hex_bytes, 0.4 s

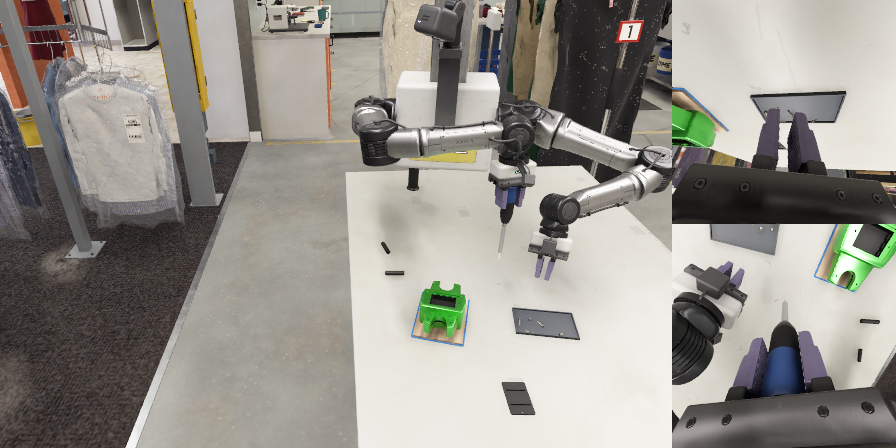R 410 594 1110, 1 100 -6, -98 0 -21, 31. L 516 791 1073, -21 91 -36, 87 0 -50, 13. Base. Camera 878, -1 50 86, 100 3 0

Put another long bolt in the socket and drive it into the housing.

82E9F88547CD804B7EFFF6258438E5712C4E3BFDCF800800800
